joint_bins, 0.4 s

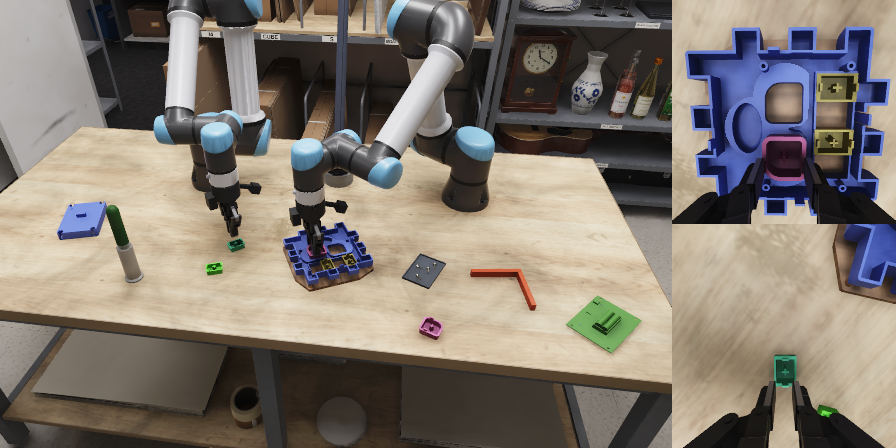R joints 7 -4 138 134 90 -122, 396 -244 75, 1 1 -100, 78 63 1, 17. L joints 36 21 109 128 90 153, 425 -10 66, -3 2 -100, 89 45 -1, 42. Camera 1449 198 917, -79 -11 -60, -14 99 0

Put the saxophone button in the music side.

128 128 128 128 128 128 52 128 131 129 133 128 128 91
